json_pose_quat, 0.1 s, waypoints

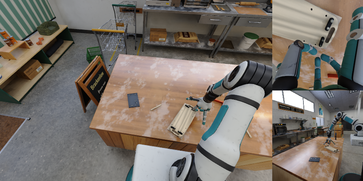R 553 -225 58, 0 1 -100, 41 -91 0, 17, tips 0 -16 132, 113 -37 129, 10 13 132, -9 13 132, -113 -36 129. Base. Camera 17 197 900, 61 9 -78, 15 -99 0
{"arm": {"position": [0.553, -0.225, 0.058], "rotation": [0.003, -0.978, -0.210, -0.003], "gripper": 0.017, "thumb": [0.000, -0.016, 0.132], "index": [0.113, -0.037, 0.129], "middle": [0.010, 0.013, 0.132], "ring": [-0.009, 0.013, 0.132], "little": [-0.113, -0.036, 0.129]}, "base": [0.000, 0.000, 0.000]}

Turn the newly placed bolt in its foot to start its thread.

{"arm": {"position": [0.556, -0.223, 0.055], "rotation": [0.006, -0.812, -0.583, -0.015], "index": [0.112, -0.037, 0.129], "middle": [0.009, 0.013, 0.132], "ring": [-0.010, 0.014, 0.132], "little": [-0.112, -0.037, 0.130]}}
